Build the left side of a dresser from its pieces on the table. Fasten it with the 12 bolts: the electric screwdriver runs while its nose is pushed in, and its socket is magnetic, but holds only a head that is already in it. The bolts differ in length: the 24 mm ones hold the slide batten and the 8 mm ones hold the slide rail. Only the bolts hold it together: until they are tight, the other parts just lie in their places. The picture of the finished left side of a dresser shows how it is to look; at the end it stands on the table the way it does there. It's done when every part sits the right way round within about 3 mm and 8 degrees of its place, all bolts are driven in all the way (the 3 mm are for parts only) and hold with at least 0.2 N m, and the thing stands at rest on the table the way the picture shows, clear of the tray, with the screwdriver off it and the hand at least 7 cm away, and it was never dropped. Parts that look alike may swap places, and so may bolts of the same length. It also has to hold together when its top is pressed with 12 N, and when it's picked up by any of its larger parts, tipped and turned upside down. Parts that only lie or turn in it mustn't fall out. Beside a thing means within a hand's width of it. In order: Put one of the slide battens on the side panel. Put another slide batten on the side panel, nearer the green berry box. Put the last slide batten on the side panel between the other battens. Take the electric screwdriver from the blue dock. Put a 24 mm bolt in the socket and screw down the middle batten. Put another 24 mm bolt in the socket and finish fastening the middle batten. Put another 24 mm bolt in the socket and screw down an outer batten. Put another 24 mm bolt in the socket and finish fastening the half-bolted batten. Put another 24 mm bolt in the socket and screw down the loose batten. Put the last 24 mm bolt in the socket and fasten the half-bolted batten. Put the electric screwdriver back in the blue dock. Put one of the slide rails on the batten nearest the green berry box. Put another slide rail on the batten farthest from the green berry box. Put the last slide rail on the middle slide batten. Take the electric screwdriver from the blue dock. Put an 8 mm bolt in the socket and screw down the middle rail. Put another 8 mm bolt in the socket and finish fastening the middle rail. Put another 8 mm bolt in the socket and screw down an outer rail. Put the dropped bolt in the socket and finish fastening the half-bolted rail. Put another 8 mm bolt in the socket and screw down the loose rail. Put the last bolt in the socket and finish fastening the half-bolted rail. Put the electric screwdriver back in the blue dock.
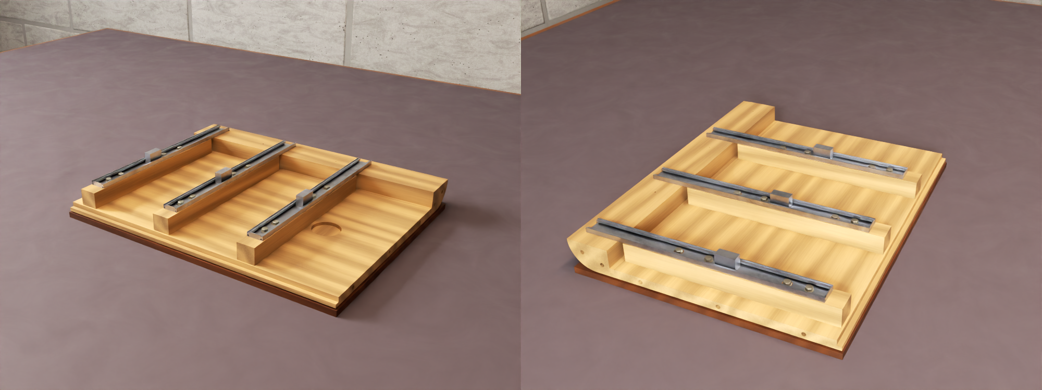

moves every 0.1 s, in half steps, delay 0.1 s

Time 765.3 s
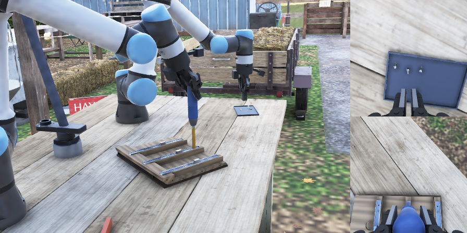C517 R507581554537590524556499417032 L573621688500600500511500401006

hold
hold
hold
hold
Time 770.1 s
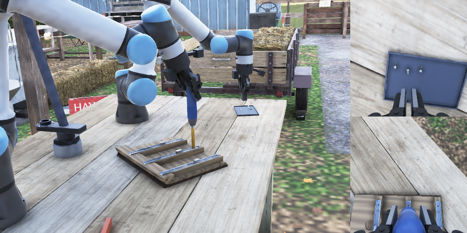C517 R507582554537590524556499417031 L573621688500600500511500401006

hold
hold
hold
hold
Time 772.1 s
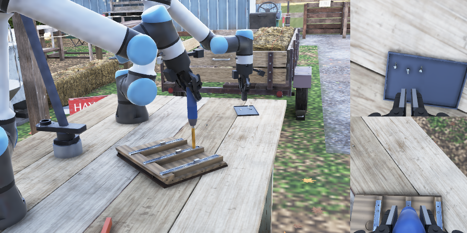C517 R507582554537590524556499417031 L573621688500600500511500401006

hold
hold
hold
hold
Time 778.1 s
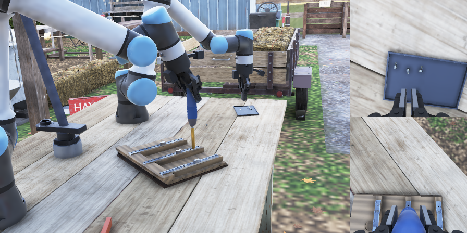C517 R507583554537590524556499417031 L573621688500600500511500401006

hold
hold
hold
hold
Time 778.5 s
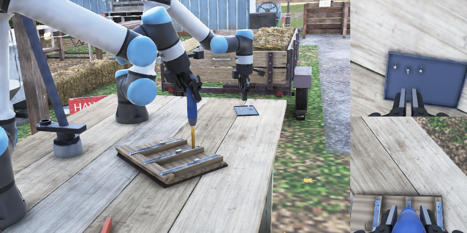C517 R508583554537590524556499417031 L573621688500600500511500401006

hold
hold
hold
hold
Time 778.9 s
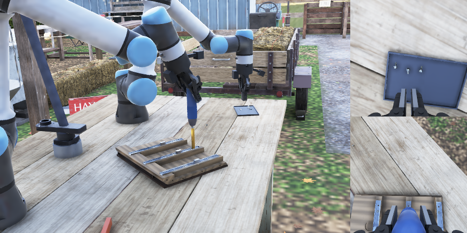C517 R508583554537590524556499417031 L573621688500600500511500401006

hold
hold
hold
R500510498
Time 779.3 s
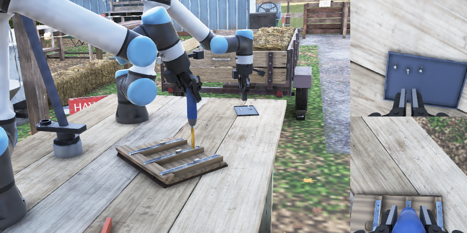C517 R507583554537590524556499417031 L573621688500600500511500401006

hold
hold
hold
hold
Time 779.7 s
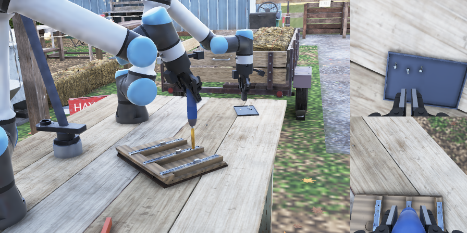C517 R508583554536590525556500417031 L573621688500600500511500401006

hold
hold
hold
hold
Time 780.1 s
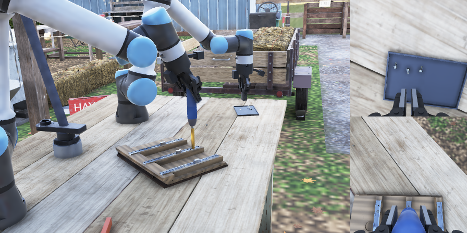C517 R507583554537590524556500417031 L573621688500600500511500401006

hold
hold
hold
hold
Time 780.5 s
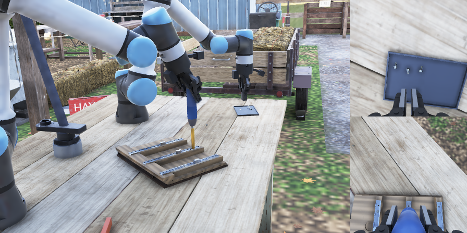C517 R507583554537590524556500417031 L573621688500600500511500401006

hold
hold
hold
hold
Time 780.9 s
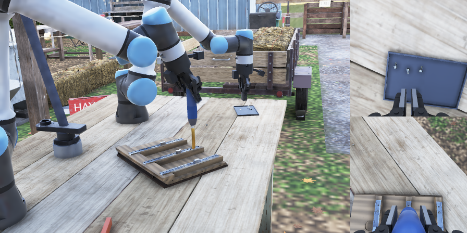C517 R507583554536590524556499417031 L573621688500600500511500401006

hold
hold
hold
hold
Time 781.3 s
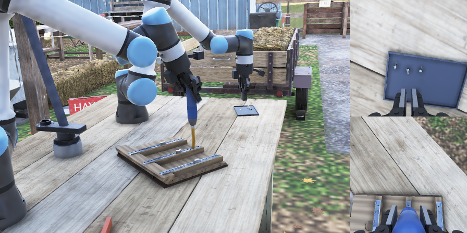C517 R507583554536590524556499417031 L573621688500600500511500401006

hold
hold
hold
hold
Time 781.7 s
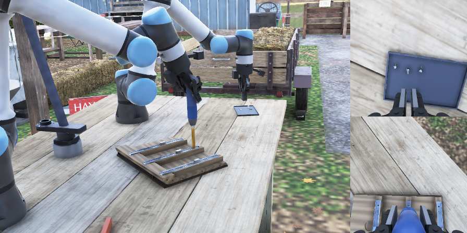C517 R507583554537590524556499417031 L573621688500600500511500401006

hold
hold
hold
hold
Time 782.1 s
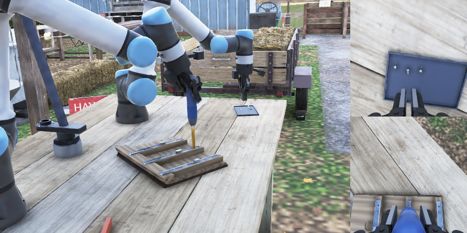C517 R507583554536590524556499417031 L573621688500600500511500401006

hold
hold
hold
hold
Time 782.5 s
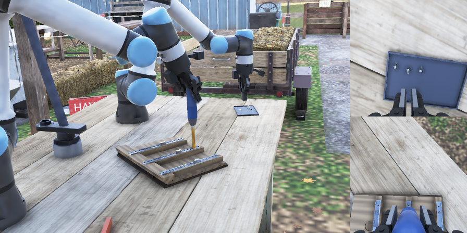C517 R507583554537590524556499417031 L573621688500600500511500401006

hold
hold
hold
hold
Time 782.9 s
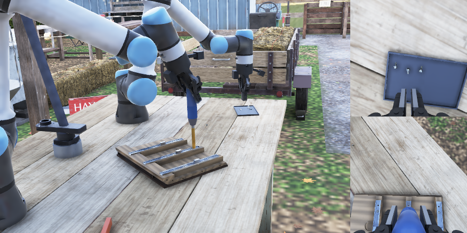C517 R508583554536590524556499417031 L573621688500600500511500401006

hold
hold
hold
R498508500
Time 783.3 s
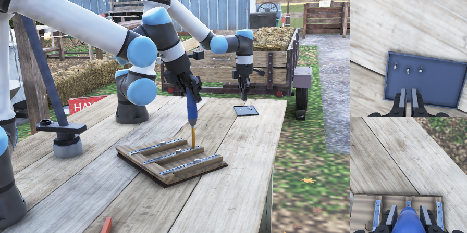C517 R507583554536590524556499417031 L573621688500600500511500401006

hold
hold
hold
hold
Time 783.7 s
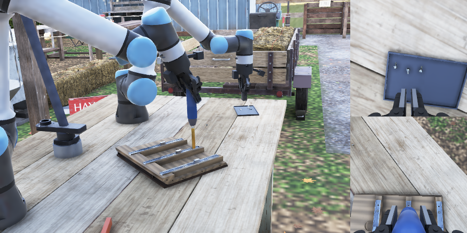C517 R507583554537590524556499417031 L573621688500600500511500401006

hold
hold
hold
hold
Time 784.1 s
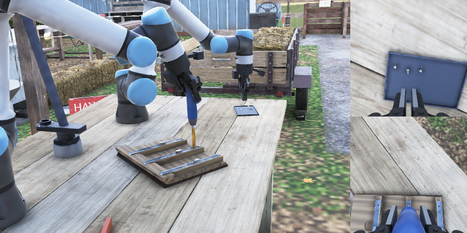C517 R507583554537590524556499417031 L573621688500600500511500401006

hold
R500510498
hold
R500510500
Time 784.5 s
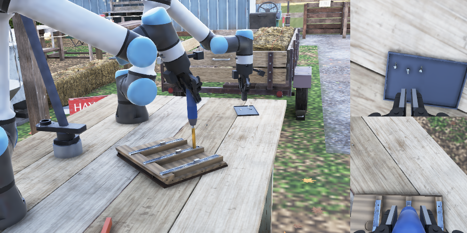C517 R507583554536590524556499417031 L573621688500600500511500401006

hold
R500512500
hold
R500510498
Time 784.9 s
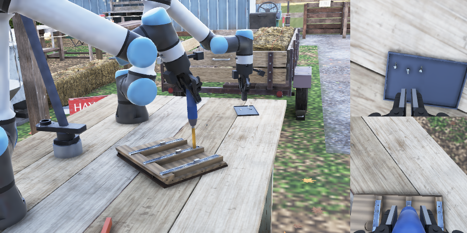C517 R507584554537590524556499417031 L573621688500600500511500401006

hold
hold
R500512500
hold
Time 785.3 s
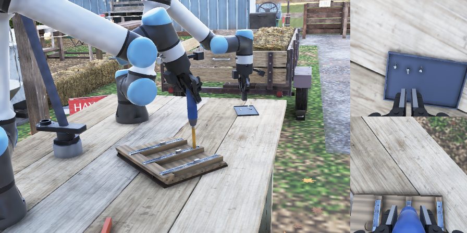C517 R507584554536590524556499417031 L573621688500600500511500401006

hold
hold
hold
hold
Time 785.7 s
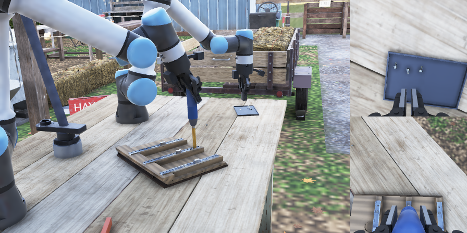C517 R507584554537590524556499417031 L573621688500600500511500401006

hold
hold
hold
hold
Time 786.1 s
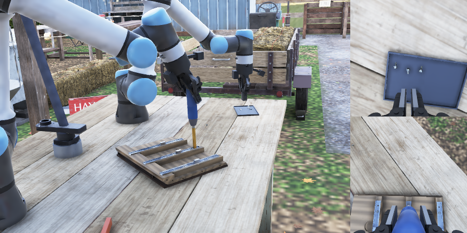C517 R508584554537590524556499417031 L573621688500600500511500401006

hold
hold
hold
hold
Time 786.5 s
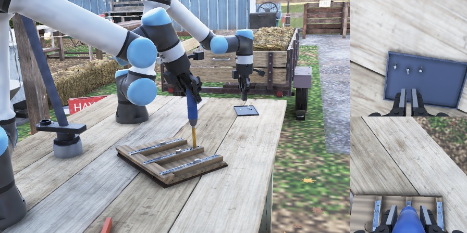C517 R508584554537590524556499417031 L573621688500600500511500401006

hold
hold
hold
hold
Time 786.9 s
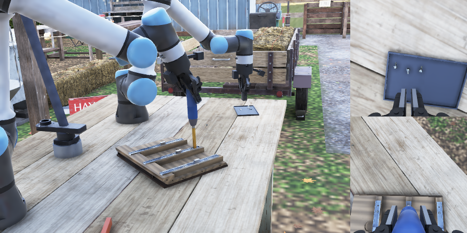C517 R508584554537590524556499417031 L573621688500600500511500401006

hold
hold
hold
hold
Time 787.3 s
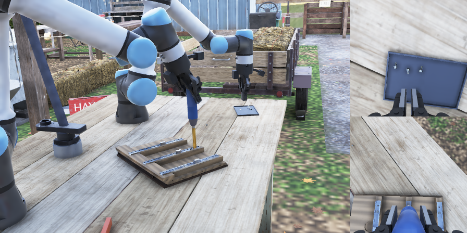C517 R508584554537590524556499417031 L573621688500600500511500401006

hold
hold
hold
hold
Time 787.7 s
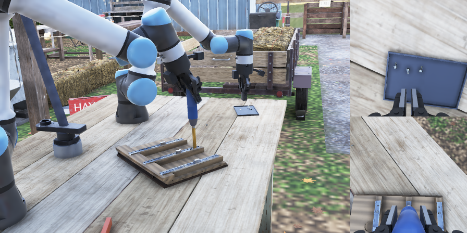C517 R508584554537590524556499417031 L573621688500600500511500401006

hold
hold
hold
hold
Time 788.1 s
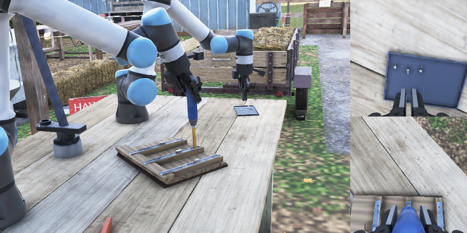C517 R508584554537590524556499417031 L573621688500600500511500401006

hold
hold
hold
hold
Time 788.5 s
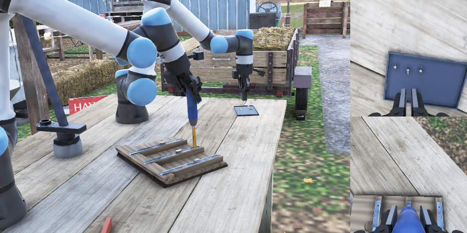C517 R508584554537590524556499417031 L573621688500600500511500401006

hold
hold
hold
hold
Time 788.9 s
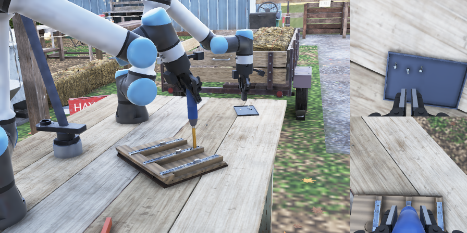C517 R508584554537590524556499417031 L573621688500600500511500401006

hold
hold
hold
hold
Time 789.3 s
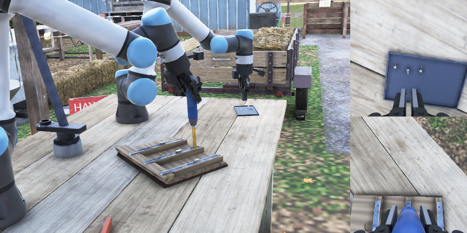C517 R507584554537590524556499417031 L573621688500600500511500401006

hold
hold
hold
hold
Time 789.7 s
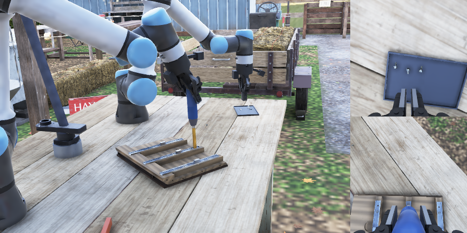C517 R507584554537590524556499417031 L573621688500600500511500401006

hold
hold
hold
hold
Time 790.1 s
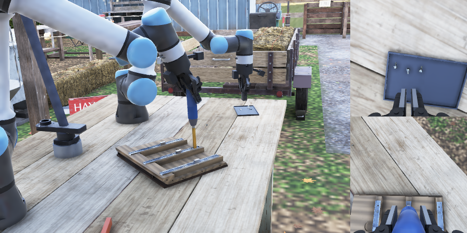C517 R507584554537590524556499417031 L573621688500600500511500401006

hold
hold
R498510498
R498506498
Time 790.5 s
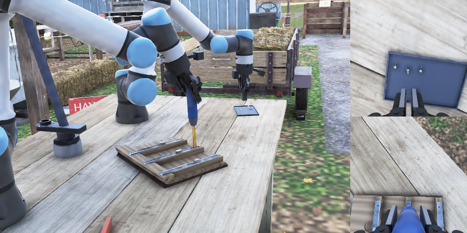C517 R507584554537590524556499417031 L573621688500600500511500401006

R498500500
R500492500
R500486500
R500478500
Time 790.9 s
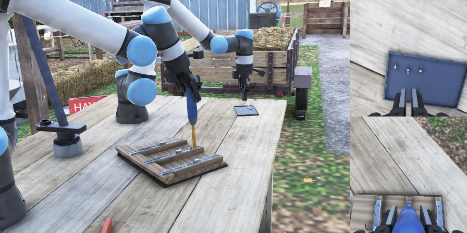C517 R507582554536590524556499417031 L573621688500600500511500401006

R500474500
R502480500
R502488500
R500494500
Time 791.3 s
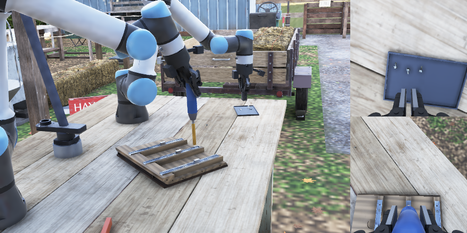C517 R507578554537590524556499417031 L573621688500600500511500401006

hold
hold
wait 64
L502508500500502500500
L504518502500504500500
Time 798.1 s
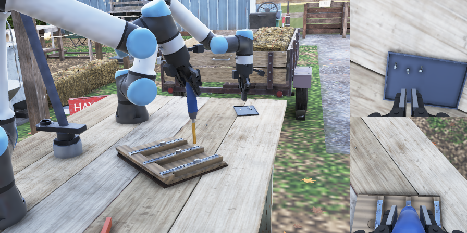C517 R507578554537590524556499417031 L573621688500600500511500401006

L508530503500506500500
L512534503500508500500
L508530501500508500500
L504520500
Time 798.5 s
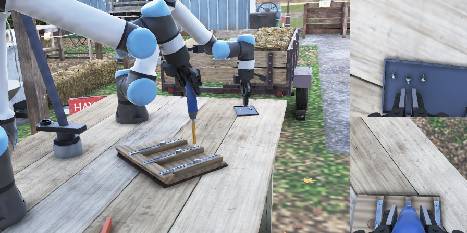C517 R507578554537590524556499417031 L575627688499600500506500400006

L502512500
L500508500
L500506500
L500506500
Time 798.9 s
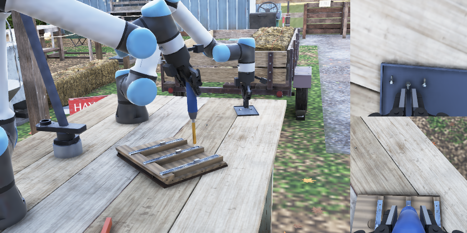C517 R507578554537590524556499417031 L576630688500600500505500400006

L500506500
L500506500
L504504502500502500500
L508500501500504500500
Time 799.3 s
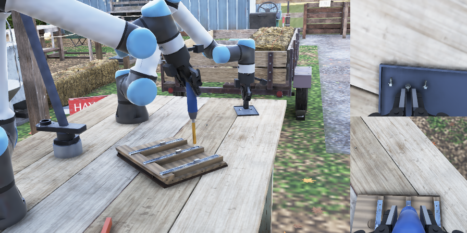C517 R507578554537590524556499417031 L576631688500600500505500400006

L514498501500506500500
L518498503500508500500
L518500503500508500500
L518500501500508500500
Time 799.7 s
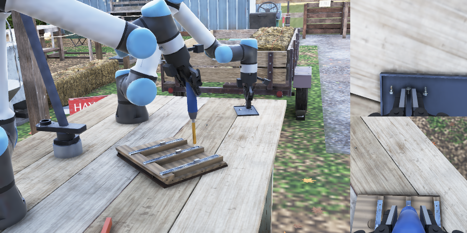C517 R507578554537590524556499417031 L580631689500600500499500400006

L514502501
L512502501500502500500
L508502501
L506504500
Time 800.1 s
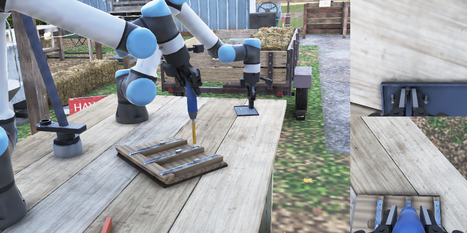C517 R507578554537590524556499417031 L582631689499600500497500400007

hold
L504504500500500498495
hold
hold
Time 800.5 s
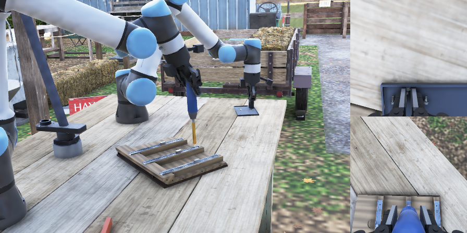C517 R507578554537590524556499417031 L582631689499600500497500400006

hold
hold
hold
hold
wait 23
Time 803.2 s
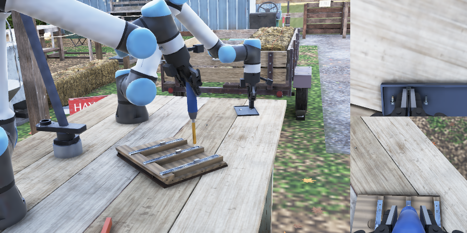C517 R507578554537590524556499417031 L582631689499600500497500400002

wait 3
R500496502502500500500 L502502500
R503490512506500498500 L500498500
R506482524514500495500 L498490500
R511474543524500492500 L494476494498506498500
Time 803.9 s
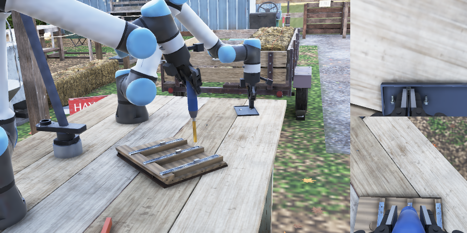C517 R508577556538589526556501417031 L582631689500600500497500400002

R516470559533500490500 L487464485494514496500
R521472577543500485500 L476458472489526493500
R526478586551500482500 L465456456483538489500
R528490590553498482500 L454460443477548488500
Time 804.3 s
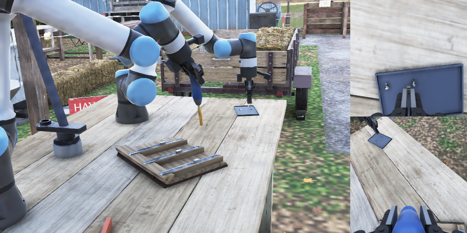C517 R512571570546575548556518419031 L578623684504600494482495402002

R528502588551498482500 L447466436475556486500
R522516581545498483500 L443474432473560484500
R515526567537498485500 L443480434473560484500
R512528551525500490500 L443484434473560484500
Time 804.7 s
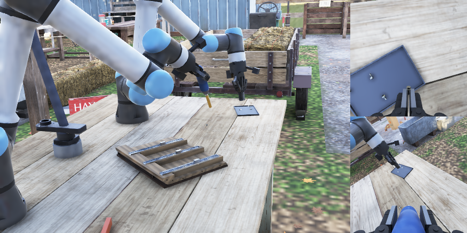C517 R518572588553549569560536429031 L566616670509596474442483420002

R511526539516500495500 L443484432473562484500
R508516524 L445486432471562484500
R503510510 L447488434471560484500
R500502504 L445492434473562484500
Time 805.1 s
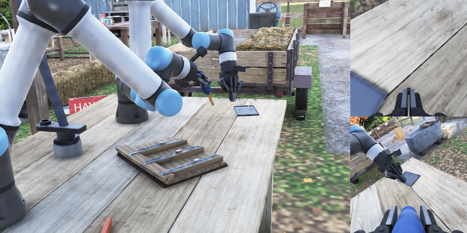C517 R520577595555540574561541433031 L554613656504588452411481458002

R500500502502500500500 L443496434473562484500
L443498436473560484500
L446500440473558484500
L452506447477552488500
